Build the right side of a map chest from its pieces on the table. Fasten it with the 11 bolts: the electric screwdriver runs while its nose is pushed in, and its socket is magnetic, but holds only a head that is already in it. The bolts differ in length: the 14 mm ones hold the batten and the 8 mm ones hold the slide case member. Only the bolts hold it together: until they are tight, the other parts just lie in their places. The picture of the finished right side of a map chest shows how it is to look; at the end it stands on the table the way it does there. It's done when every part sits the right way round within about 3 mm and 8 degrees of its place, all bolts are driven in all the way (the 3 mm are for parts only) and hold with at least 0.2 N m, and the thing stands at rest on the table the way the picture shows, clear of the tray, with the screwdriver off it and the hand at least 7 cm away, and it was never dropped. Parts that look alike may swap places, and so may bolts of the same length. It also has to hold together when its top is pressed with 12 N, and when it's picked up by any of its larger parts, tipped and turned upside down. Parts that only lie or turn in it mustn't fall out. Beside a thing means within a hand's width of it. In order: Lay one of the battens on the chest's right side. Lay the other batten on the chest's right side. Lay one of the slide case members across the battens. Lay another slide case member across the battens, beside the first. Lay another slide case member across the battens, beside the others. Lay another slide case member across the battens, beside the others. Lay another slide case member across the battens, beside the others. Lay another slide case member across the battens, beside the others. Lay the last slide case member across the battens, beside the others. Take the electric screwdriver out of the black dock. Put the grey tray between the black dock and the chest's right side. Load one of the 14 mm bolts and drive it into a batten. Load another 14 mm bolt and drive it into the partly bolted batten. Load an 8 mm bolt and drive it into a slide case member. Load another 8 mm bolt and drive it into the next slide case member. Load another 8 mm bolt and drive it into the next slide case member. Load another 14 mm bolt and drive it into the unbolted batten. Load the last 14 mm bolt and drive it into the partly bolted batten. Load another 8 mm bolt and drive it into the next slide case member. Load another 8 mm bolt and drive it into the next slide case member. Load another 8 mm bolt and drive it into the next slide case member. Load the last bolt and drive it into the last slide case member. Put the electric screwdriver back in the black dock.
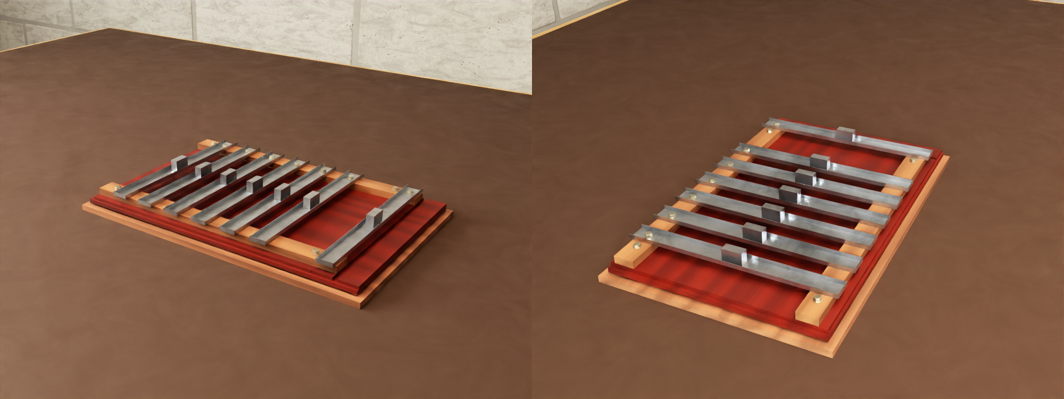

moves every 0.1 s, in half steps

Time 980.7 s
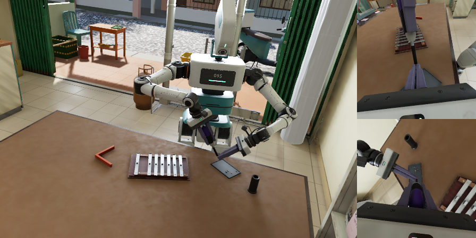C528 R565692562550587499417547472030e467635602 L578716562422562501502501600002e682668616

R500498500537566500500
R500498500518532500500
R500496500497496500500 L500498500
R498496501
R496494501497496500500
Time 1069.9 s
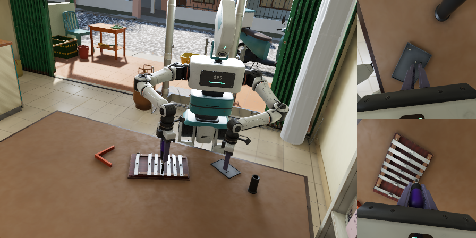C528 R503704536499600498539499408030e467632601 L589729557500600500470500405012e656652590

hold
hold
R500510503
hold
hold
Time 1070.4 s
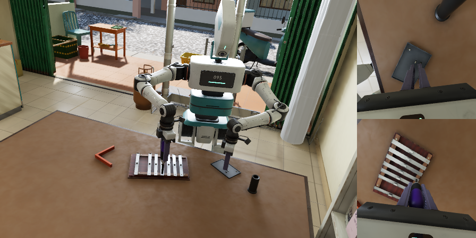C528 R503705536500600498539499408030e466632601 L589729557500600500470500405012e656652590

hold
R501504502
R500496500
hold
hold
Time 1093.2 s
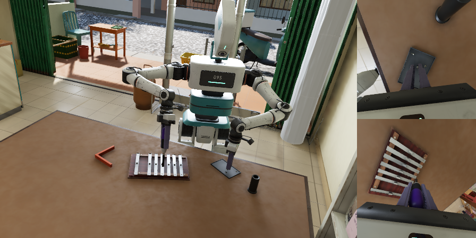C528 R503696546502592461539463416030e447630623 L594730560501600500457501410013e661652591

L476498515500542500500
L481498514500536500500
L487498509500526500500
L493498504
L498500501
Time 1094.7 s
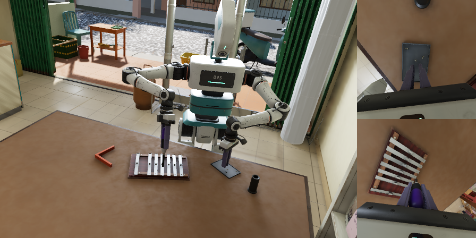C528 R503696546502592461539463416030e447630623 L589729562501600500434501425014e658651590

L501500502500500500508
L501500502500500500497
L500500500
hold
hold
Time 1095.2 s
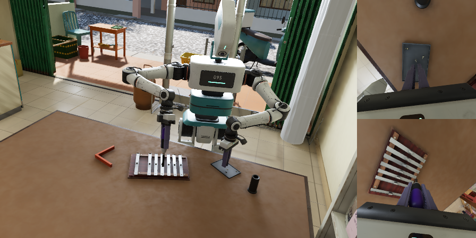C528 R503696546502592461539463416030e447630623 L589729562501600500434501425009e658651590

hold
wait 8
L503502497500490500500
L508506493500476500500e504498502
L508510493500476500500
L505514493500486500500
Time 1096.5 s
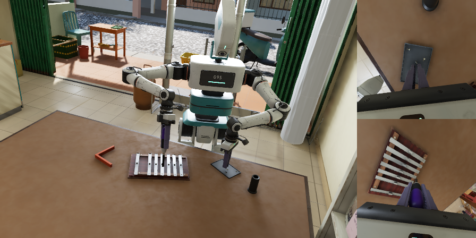C528 R503696546502592460539463416030e447630623 L590730561501600500444501417009e658651590

L500516497500494500500
L500514500
L500510500
L500504500
hold
L500502500500500500497
hold
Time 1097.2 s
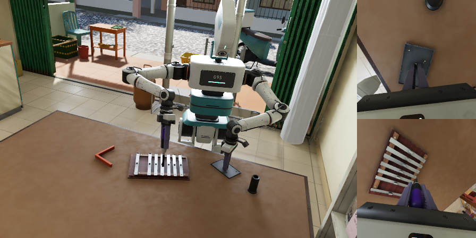C528 R503696546502592460539463416030e447630623 L591733561501600500446501416008e658653591

hold
hold
hold
hold
hold
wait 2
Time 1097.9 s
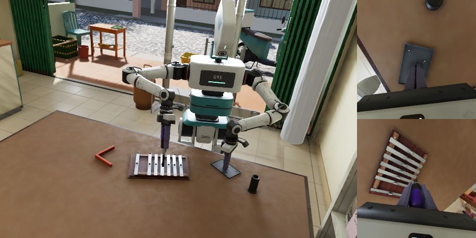C528 R503696546502592460539463416030e447630623 L590733561501600500446501416002e658653591

hold
hold
hold
hold
hold
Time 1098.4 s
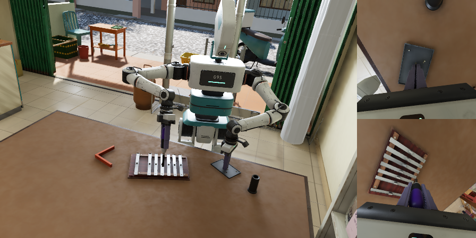C528 R503696546502592460539463416030e447630623 L590733561501600500446501416002e658653591

hold
hold
hold
hold
hold
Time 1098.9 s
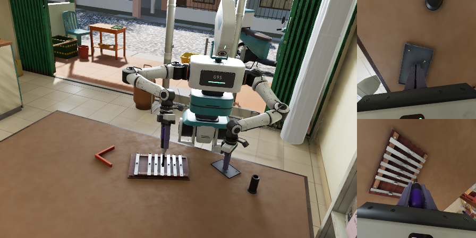C528 R503696546502592460539463416030e447630623 L590733561501600500446501416002e658653591

R500496500 L501496502
R503480500500502500500 L500476500
R508466503502508496500 L497454500500504503500
R528466510507524483500 L496446501499522508500
R546476516512540471500 L494450500498542513500
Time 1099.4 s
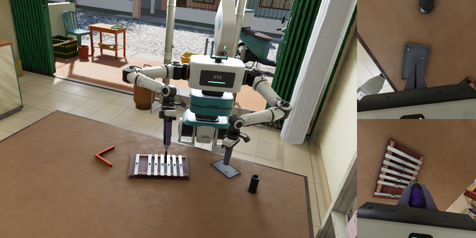C528 R507690547505593463524463410030e447628622 L590724561497600500437498423003e660649590

R553484518514548467500 L491472502497556515500
R554488519516550467500e512494484 L489490502494562518500
R557488520518550469500 L489498502493564519500e530502513
R555488518519550470500 L490496501490566519500
R554488519520550472500 L489494499486566520500
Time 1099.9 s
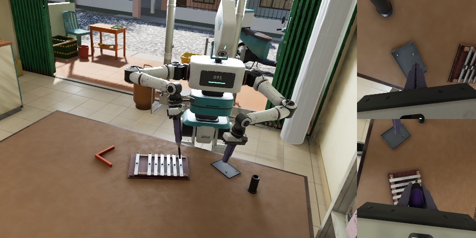C528 R522687552518595474470480407030e451627617 L587721561480598500406480473003e667648593

R551492519523550472500 L489496502484566522500
R551490516523550472500 L489494502481564521500
R554492517525550473500 L490496501480562520500
R555490518527550476500 L489494502477562520500
R554488517528550478500 L490494501476562521500
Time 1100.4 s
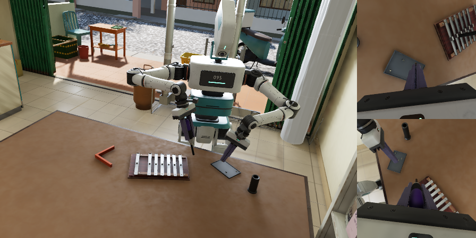C528 R537685557531594485429513431030e455628612 L584719561461592500414463535003e675651598

R553488518528550478500 L489494502473560521500
R554488519530550479500 L490494501470558521500
R554488519533548480500 L489494502467558520500
R557490520534548481500 L490496501465558520500
R558496518535548483500 L489494499463556521500
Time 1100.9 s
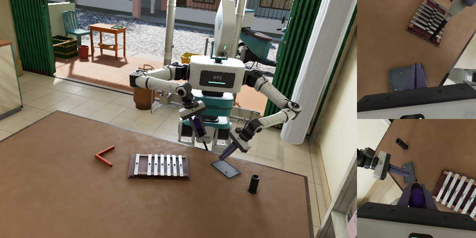C528 R553682562544589495412542478030e459629607 L581718562444583500455469584003e680655603

R554502517532542485500 L490492501462554520500
R543518510522528489500 L491492502462552520500
R532530507512514495500 L491494502462546520500
R523528502 L492496499466538516500
R513518499 L496496501475528511500
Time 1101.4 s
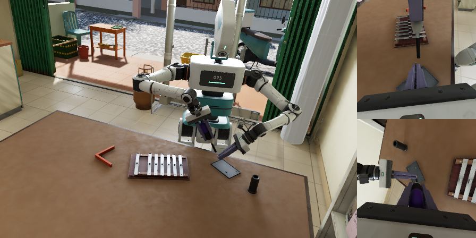C528 R562688564550587499413550501030e464632603 L578716562431572501498496600003e683660608

R504510499 L497498500487514506500
R501502502 L500500500496504501500
hold
hold
hold
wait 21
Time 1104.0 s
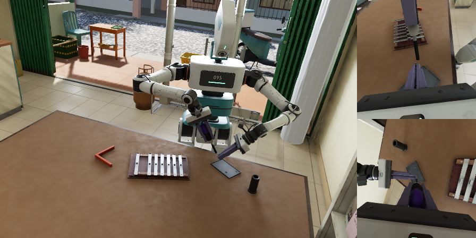C528 R563689564549587499413550501030e465633603 L578716562430571501502500600003e683660609

R502500496
R503502492502502499500
R505504490
R503506492
R502506493 L500498500
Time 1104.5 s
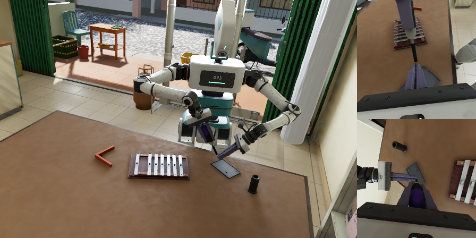C528 R564690562550587499413550502030e466634602 L578716562430571501502500600003e683660609

R503504495
R503504497492486499500
R503504500480468499500e502500499
R501502502473456500500 Le500494497
R500502503472452501500
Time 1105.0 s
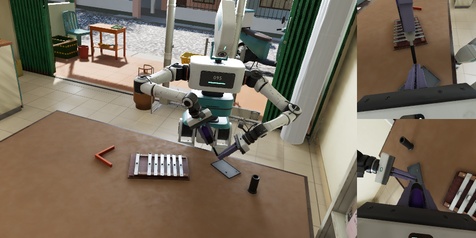C528 R564691561550586499417548472030e466634602 L578716562430571501502500600003e683660609

R500500503472452501500
R502502506474454501500
R504498505474454501500
R505496503473452500500
R504496502473452500500
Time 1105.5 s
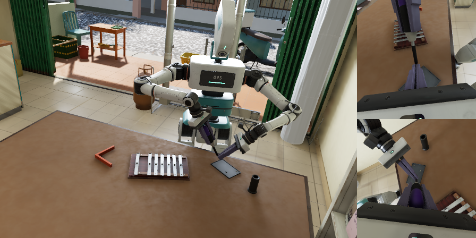C528 R565691563550587499440534428030e467635602 L578716562430571501502500600002e683659608

R503498497473454500500
R500500497473454500500
R497500497473454500500
R497500497479466500500
R500500500490484501500
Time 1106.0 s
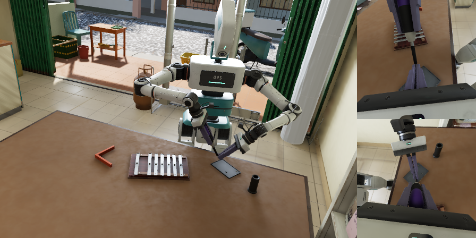C528 R565691562550586499472516405030e467637602 L578716562430571501502500600002e683659608

R501500502508516501500
R500500500527548500500
R500500500537566500500
R500500500541572499500
R500500500543572500500
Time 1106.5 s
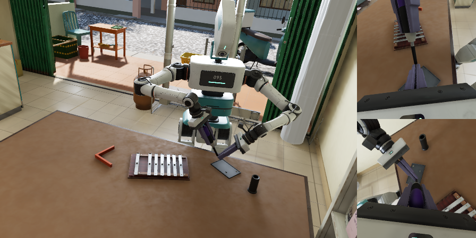C528 R565691562550586499431539439030e467637602 L578716562430571501502500600002e683659608

R500500500543570500500
R500498500540570500500e500486500
R500498500540570500500
R498498501527546500500
R498500501506508500500
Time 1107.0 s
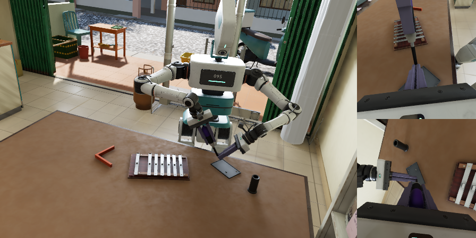C528 R565692562550587499413550496030e467634601 L578716562430571501502500600003e683658609

R498496501494490500500 L500500500
R497494500496492498500
R497494500
hold
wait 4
R500500500
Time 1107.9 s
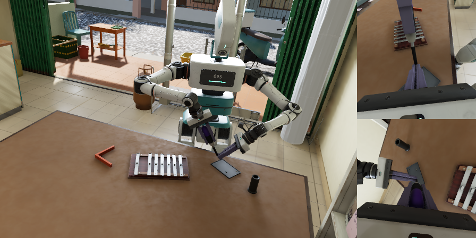C528 R564691562550586499414550491030e466634602 L578715562429571501502500600003e683659609

R503504500
R504506502
hold
hold
hold
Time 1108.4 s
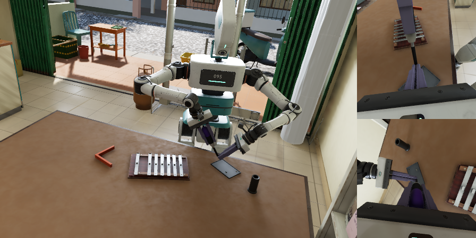C528 R565692562550586499414550491030e467635601 L578716562430572501502500600003e683659609

hold
L497496500498500501509
L497498500
hold
hold
hold
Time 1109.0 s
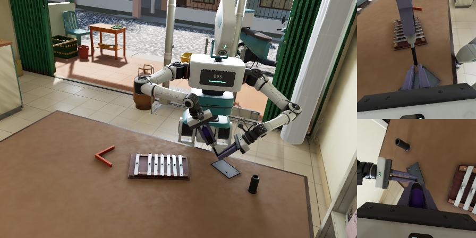C528 R565692562550586499414550491030e467635601 L578716562430571501502501600012e683659609

hold
hold
hold
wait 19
R494488500 L504496499
R483472499 L510490499502500499500
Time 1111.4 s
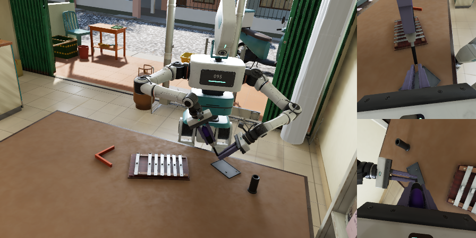C528 R564691562550586499414550491030e466635602 L579715562430571501502500600012e683658609

R462468493494486505500 L513494499512488492500
R439476484482468510500 L513504499528470484500
R425490475476454515500 L511514498536458477500
R420502469475446517500 L510518496537452476500
R417506466473440518500 L507518496534450475500
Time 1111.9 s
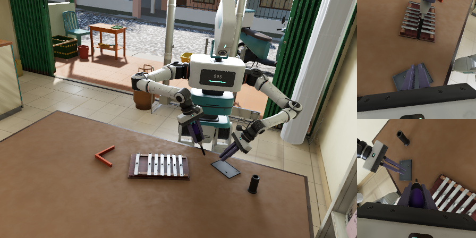C528 R546688556540592500420534451030e462632605 L582718561443582501467476591012e681654605

R416506464475438519500 L507518496533448474500
R417506466477438520500 L507518496532446475500
R417506466479436518500 L510516494527444476503
R417506466482436519500 L509516495524444476500
R419506465485436519500 L507516496523444475500
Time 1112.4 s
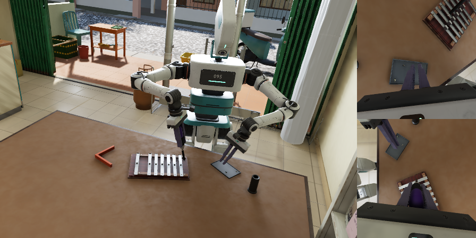C528 R525689548524597500455511411030e461630606 L584722560461592500425469558012e674651598

R419506465486434517500 L509516495520442474500
R416506464487434519500 L509514495517440474495
R417508466490434519500e506488495 L509516498516440476500
R420510466493434519500 L509514495512440477500
R429516467494440518500 L509514495509440477505
